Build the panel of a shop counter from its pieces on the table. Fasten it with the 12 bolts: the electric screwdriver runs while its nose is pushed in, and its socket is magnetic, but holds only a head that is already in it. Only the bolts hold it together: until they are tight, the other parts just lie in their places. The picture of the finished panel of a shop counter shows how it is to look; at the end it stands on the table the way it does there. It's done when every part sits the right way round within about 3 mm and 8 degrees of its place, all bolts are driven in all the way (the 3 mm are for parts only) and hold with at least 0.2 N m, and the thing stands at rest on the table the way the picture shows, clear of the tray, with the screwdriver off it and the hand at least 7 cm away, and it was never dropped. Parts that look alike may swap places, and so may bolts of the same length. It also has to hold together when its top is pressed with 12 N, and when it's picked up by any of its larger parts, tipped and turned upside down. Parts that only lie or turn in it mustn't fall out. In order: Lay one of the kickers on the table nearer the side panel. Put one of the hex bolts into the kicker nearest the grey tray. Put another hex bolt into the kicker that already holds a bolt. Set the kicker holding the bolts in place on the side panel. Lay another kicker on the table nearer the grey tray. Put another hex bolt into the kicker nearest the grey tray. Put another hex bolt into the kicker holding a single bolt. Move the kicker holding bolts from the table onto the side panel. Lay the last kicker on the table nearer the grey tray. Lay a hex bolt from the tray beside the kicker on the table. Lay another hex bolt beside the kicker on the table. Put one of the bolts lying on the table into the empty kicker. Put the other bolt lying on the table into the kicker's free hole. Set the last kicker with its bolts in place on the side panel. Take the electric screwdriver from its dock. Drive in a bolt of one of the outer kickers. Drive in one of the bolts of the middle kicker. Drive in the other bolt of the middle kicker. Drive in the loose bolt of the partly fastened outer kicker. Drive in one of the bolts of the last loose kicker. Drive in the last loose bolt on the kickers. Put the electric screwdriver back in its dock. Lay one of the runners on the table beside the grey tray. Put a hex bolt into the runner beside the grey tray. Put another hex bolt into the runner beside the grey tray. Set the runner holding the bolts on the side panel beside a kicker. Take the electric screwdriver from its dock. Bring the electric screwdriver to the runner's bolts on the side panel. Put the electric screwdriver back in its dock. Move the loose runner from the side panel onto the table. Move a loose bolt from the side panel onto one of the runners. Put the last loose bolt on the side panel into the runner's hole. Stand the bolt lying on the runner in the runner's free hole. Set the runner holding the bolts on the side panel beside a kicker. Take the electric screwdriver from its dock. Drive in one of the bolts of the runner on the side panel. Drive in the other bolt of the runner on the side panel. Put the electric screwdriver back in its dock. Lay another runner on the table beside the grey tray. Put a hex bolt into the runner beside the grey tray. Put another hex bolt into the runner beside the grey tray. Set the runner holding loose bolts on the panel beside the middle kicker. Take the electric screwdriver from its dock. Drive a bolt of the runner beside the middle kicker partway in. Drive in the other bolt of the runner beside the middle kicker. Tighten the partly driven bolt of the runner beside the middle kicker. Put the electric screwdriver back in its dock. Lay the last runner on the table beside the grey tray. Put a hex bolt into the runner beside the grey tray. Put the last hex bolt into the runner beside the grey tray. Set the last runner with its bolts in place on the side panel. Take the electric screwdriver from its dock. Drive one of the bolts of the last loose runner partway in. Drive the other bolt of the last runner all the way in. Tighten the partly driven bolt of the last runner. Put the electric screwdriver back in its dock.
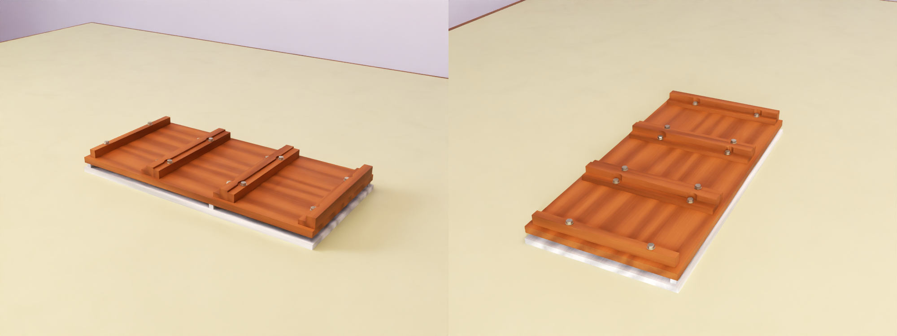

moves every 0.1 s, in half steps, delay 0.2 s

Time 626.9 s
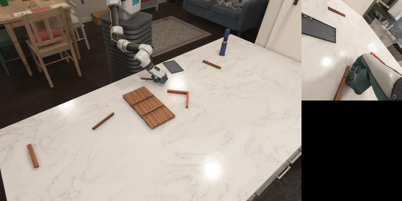C542 R511710525505600498599495484001t518535606i518559607m506543574r490540566l479539560e439666592

hold
Ri501495500
Rt500502500i500495500
Rt500503500
Rt500500499i500499499r500500499
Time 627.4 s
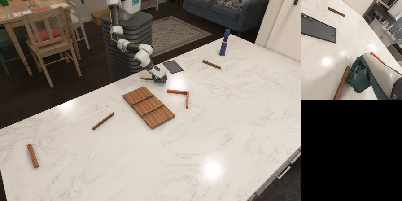C542 R511710525505600498599495484000t518539607i519554608m506543574r490540566l479539560e439666592

Rt500501498i500498498m500500497r500500497l500500498
hold
Rt500503499i500497499m500500497r500500497l500500497
Rm500500497r500500497
Rm500500497l500500498
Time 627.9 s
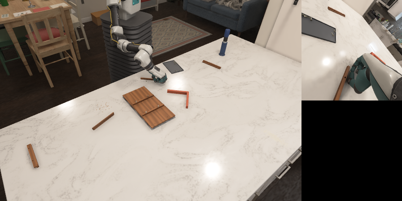C542 R511710525505600499599495484000t517539605i519553607m506543571r490540563l479539557e439666592

Rm500500497r500501497l500501498
Rt501502499m500500497
Rm500501498l500501498
Rr499501499
hold
hold
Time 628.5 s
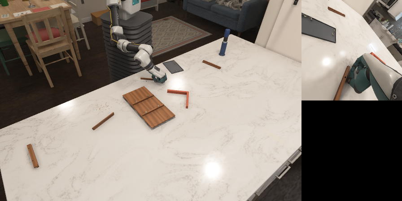C542 R511710525505600498599495484000t518540606i519552607m506544567r490542559l478541554e439666592

R499496503t500501500i500498500
R499492503i500499500m500500501r500500501l501500501
R499486503m500499502r500499502
R499476503498500501500t500501500l501499502
R496468506493500503500m500500502r500499502l500499502
R493464510485500505500t500499500m500500502r500500502
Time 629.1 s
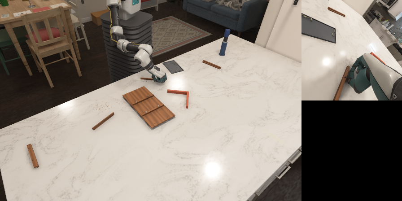C542 R511709525504600499599495484000t518540606i519552608m506544568r490541560l479540555e438666592

R489468514476500509500m500500502l500500501
R483472517468498513500m500500502r500500501l500500501
R480476518466498516500t500501500r500500501
R480478518464500517500
R482478517465500514500m500500501r500500501
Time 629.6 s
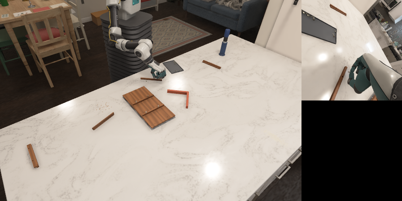C542 R508701527496597478599500485000t517539606i519552608m506543571r490541563l478539557e433670596

R483482517468500513500l501500501
R486486513476498509500
R490490507484500508500
R495492503491500504500
R499496503
